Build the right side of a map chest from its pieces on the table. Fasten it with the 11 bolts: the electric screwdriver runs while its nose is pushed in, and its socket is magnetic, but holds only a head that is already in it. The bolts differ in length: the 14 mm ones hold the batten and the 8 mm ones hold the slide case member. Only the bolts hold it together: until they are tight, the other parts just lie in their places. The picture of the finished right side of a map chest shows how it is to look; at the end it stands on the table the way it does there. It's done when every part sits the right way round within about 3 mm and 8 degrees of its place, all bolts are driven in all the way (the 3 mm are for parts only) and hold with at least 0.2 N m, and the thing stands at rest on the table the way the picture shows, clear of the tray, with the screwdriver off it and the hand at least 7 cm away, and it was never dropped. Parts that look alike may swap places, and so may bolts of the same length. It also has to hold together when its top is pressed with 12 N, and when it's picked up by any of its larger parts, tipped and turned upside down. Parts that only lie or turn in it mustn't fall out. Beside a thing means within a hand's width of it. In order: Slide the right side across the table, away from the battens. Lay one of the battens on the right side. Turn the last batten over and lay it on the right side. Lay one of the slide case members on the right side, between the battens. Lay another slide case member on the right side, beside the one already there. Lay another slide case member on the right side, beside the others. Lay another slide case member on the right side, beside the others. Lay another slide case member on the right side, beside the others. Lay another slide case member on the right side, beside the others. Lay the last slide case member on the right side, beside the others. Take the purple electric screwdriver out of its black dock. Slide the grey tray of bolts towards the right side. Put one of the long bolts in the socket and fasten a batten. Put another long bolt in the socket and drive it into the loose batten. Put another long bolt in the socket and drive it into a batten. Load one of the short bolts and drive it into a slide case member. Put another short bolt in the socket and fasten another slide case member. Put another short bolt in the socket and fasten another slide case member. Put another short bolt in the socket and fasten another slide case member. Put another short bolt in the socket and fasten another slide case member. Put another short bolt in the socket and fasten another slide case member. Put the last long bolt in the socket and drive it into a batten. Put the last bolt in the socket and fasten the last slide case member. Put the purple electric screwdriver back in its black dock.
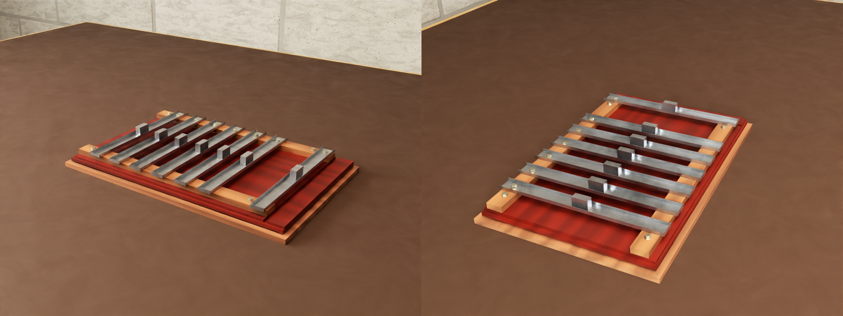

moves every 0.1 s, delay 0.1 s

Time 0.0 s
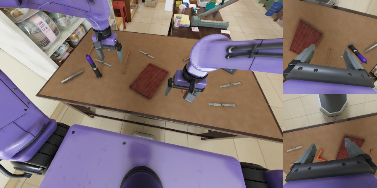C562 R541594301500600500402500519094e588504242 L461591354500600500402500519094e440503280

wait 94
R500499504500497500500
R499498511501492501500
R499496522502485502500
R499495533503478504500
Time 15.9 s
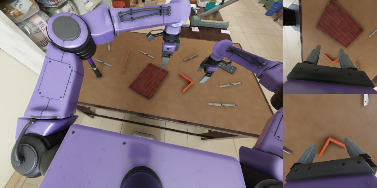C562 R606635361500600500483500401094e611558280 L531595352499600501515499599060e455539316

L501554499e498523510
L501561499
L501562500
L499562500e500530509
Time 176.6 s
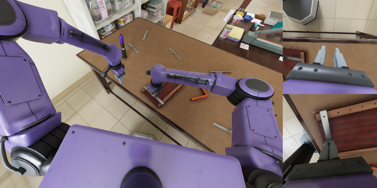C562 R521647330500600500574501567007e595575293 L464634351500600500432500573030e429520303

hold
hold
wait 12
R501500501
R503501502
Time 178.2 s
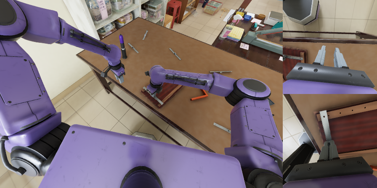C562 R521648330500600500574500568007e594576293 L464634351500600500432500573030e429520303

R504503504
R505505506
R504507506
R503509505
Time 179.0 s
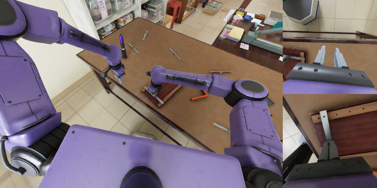C562 R522651332500600500574500568007e594578293 L464634351500600500432500573030e429520303

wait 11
R500500500
R499498500500499500500
hold
R499497499
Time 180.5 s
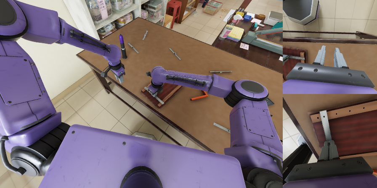C562 R523652332500600500574500568007e594578293 L464634351500600500432500573030e429520303

R500499499
R500500499
R500502500
R500502500
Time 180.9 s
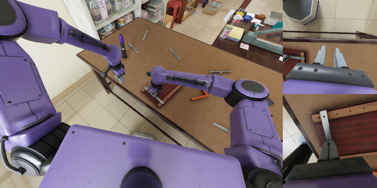C562 R523651332500600500573500568007e594577293 L464634351500600500432500573030e429520303

R500502500
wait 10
R500501500
hold
hold
hold
hold
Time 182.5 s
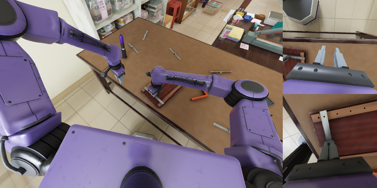C562 R523652332500600500573500568007e594578293 L464634352500600500432500573030e429520303

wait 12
R500501500500500500515
R500501500500500500512
hold
hold
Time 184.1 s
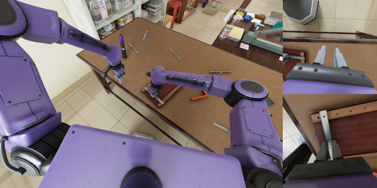C562 R523652332500600500573500568019e594578293 L464634351500600500432500573030e429520303

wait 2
R500499500
R500496500
R503492499500501500500
R509488498500504500500e509495496
R519487495500508500500
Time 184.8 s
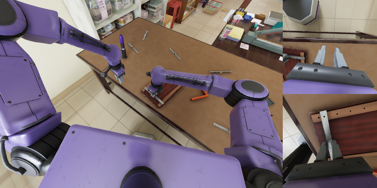C562 R523651332500600500573500568019e595577293 L464634351500600500432500573030e429520303

R532487492500514500500
R546490488500520500503e537490476
R558493485500525500500
R566496484500528500500
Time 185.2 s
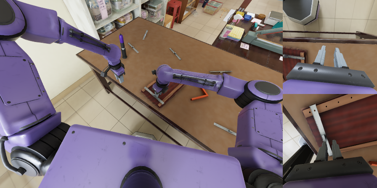C562 R531647330500600500581500558019e602574288 L464634351500600500432500573030e429520303

R568497483499530499500e546493457
R567497483499531500500 Le500501499
R568496484499531500500e539496450
R571496485499531500500
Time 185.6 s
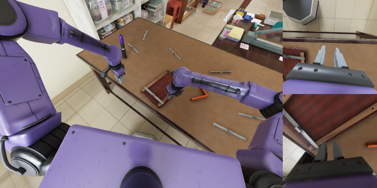C562 R552645325499600500596500529022e617571275 L464634351500600500432500573030e429520303

R573499484499531499500
R572500484499531499500
R570500485500531499500
R569500485500531499500
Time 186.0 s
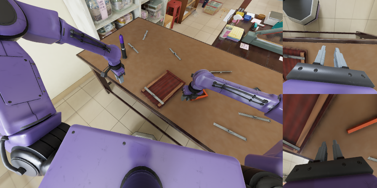C562 R575645320499600500600501495022e628570258 L464634351500600500432500573030e429520303

R569501484500531499500
R569502483499531500500
R570502483499530500500
R570502484499530500500
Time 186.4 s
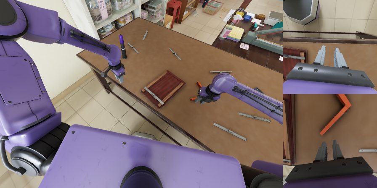C562 R597645315500600501592501461022e633570242 L464634351500600500432500573030e429520303

R571501485500530499500
R570501485500531499500
R569500484500531499500
R568499484500531500500
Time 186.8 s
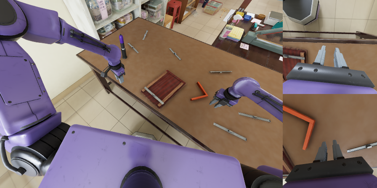C562 R620646310499600500574501433022e634571230 L464634351500600500432500573030e429520303

R568500482500530500500
R568501482500530500500
R568500483500531499500
R568498484499531499500
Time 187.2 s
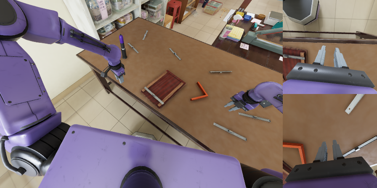C562 R642646305499600500547501412022e634572223 L464634351500600500432500573030e429520303

R569496485499531499500
R569496485500530499500
R570497484500530499500
R568498484500529499500
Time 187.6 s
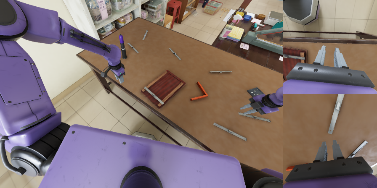C562 R664645299499600500514500401022e634572224 L464634351500600500432500573030e429520303

R562499485500527499500
R551499488500523499500e500502523
R537498493500517499500 Le500499500
R523498496500511499500e499503514
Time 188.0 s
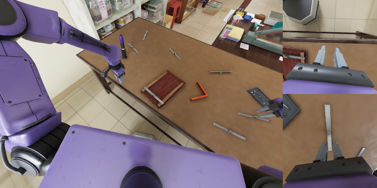C562 R685645294499600500483500401022e634571230 L464634352500600500432500573030e429520303

Le500498502
Re500503502
Le501498501
Re500504499
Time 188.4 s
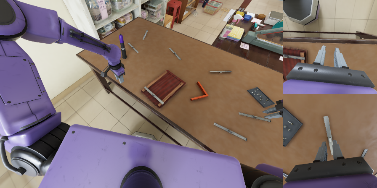C562 R691644293500600500473500404022e634571234 L464634351500600500432500573030e429520303

Le501497501
Re500503500
hold
R500500500
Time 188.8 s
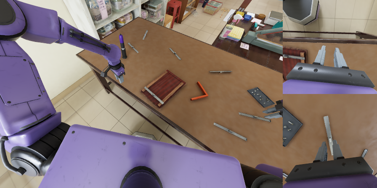C562 R691644293500600500473500404022e634571234 L464634351500600500432500573030e429520303

hold
hold
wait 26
R500500500500502500500
R500500500500505500500
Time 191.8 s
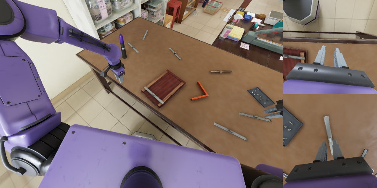C562 R691643293500600500473500404022e634571234 L464633351500600500432500573030e428520303

R499501500500512500500
R499500500500520500500
R498500500500529500500
R498500500500537500500
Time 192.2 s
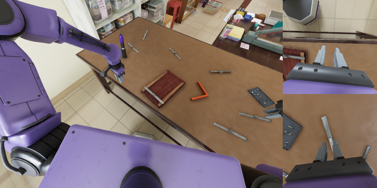C562 R691644293500600500460500408022e634571234 L464633351500600500432500573030e428520303

R498500500500542500500
R498500500500545500500
R498500500500546500500
R498500500500547500500
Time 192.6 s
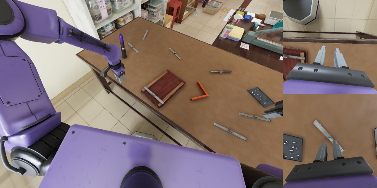C562 R690644293500600500423500436022e634570233 L464633351500600500432500573030e428520303

R498500500500547500500
R497499500500547500500
R497500500500546500500
R497499501500546500500
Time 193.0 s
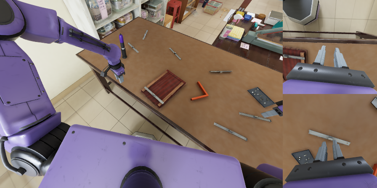C562 R689644293500600500401500483022e634570233 L464633351500600500432500573030e429520303

R497499501500546500500
R497499500500547500500
R497500500500547500500
R497500500500547500500
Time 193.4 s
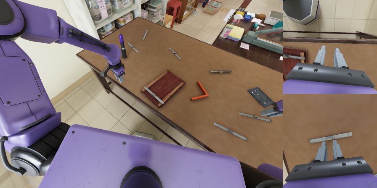C562 R689643293500600500406500535022e634569232 L464633351500600500432500573030e429520303

R498500500500547500500
R498500501500547500500
R498501501500547500500e500503498
R497500502500546500500
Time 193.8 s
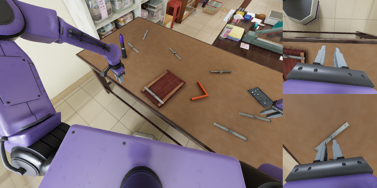C562 R688644293500600500436500577022e634569232 L464633351500600500432500573030e429520303

R497500501500546500500
R497499501500546500500
R497500500500545500500
R497500500500542500500
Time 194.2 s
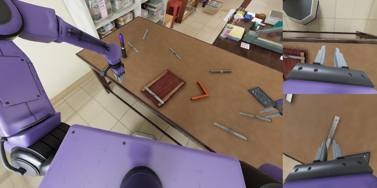C562 R687643294500600499483501599022e634569232 L464632351500600500432500573030e428519302

R497500500501535500500
R498500500500527500500
R498500500500518500500
R499499500500510500500
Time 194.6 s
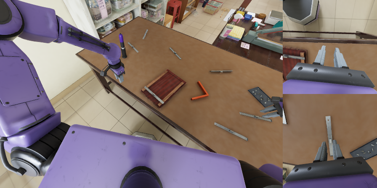C562 R686643294500600500521500598022e634569231 L464632352500600500432500573030e428519302

R499500500
hold
hold
R500500500
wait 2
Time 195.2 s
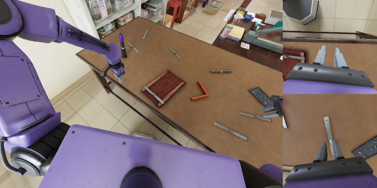C562 R686643294500600500527500596022e634569231 L464632351500600500432500573030e428520302

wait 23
R500501500500500500493
R502505500
R504511499
R506519499
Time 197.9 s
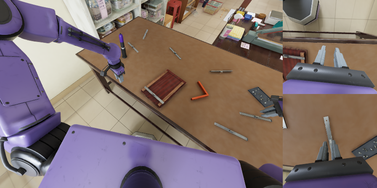C562 R686644294500600500527500596015e634569231 L464632352500600500432500573030e428519302

R507523499
R506525499
R505523499
R504518499
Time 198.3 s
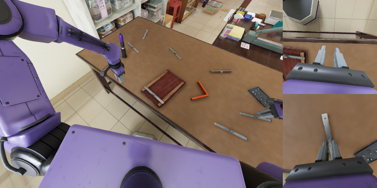C562 R688651294500600500527501596015e634569235 L464632351500600500432500573030e428519302

R502513499
R501508500
hold
R500502500
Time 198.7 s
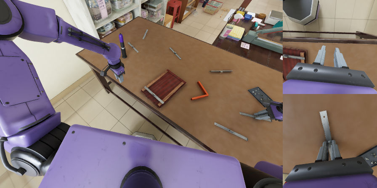C562 R689655293500600500527500596015e634570238 L464632351500600500432500573030e428519302

hold
hold
R500500500500499500485
hold
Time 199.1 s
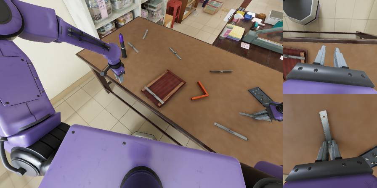C562 R689656293500600500527500596012e634570238 L464632351500600500432500573030e428519302

hold
hold
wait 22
R499498500
R499495500
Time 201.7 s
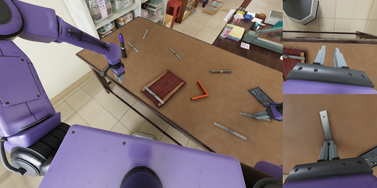C562 R689656293500600500526500596007e634570238 L464632351500600500432500573030e428519302

R498489501
R496481501
R490475503500496500500
R483471504500491500500
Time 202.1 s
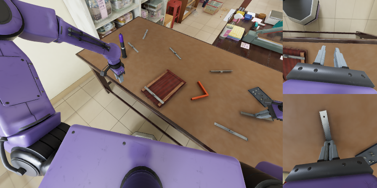C562 R688652294500600500526500596007e634570237 L464632351500600500432500573030e428520302

R474473506500482500500
R467479507500474500500
R462487509500466500500
R460494510500460501500
